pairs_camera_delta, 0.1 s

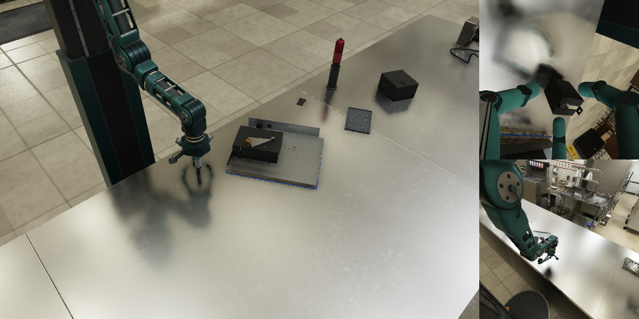R -154 -32 1311, -11 16 98, -15 -98 14, 58, tips 0 -37 152, 32 19 153, -32 19 152. Base. Camera 932, 0 -72 -69

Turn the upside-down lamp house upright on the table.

position x=+0 y=+2 z=+6 rotation rx=+0.0 ry=+0.1 rz=+0.0 grip=-1 thumb thumb_x=+0 thumb_y=+0 thumb_z=+0 index index_x=-1 index_y=+0 index_z=+0 middle middle_x=+0 middle_y=+0 middle_z=+0 | base forward=+0 left=+0 turn_left=+0.0
